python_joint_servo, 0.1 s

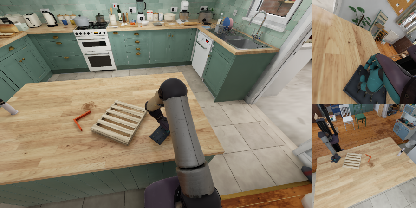R joints -8 56 6 86 148 -75 -22, 493 -5 14, -3 -6 -100, -59 -80 7, 11, tips 18 28 106, 17 66 107, 7 44 75, -10 40 66, -21 39 60. Torso joints 638. Base. Camera 23 144 766, 70 -9 -71, -13 -99 0
arm.servo_j([-0.133, 0.979, 0.112, 1.506, 2.579, -1.301, -0.378])
arm.gripper.move(0.011)
arm.move_thumb(0.018, 0.028, 0.106)
arm.move_index(0.017, 0.066, 0.107)
arm.move_middle(0.007, 0.044, 0.075)
arm.move_ring(-0.010, 0.040, 0.066)
arm.move_little(-0.021, 0.039, 0.060)
torso.move(0.638)
base.move(0.000, 0.000, 0.000)

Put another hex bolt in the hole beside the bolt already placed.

arm.servo_j([-0.101, 1.004, 0.142, 1.484, 2.557, -1.310, -0.359])
arm.move_thumb(0.017, 0.029, 0.107)
arm.move_middle(0.006, 0.044, 0.075)
arm.move_little(-0.021, 0.039, 0.059)
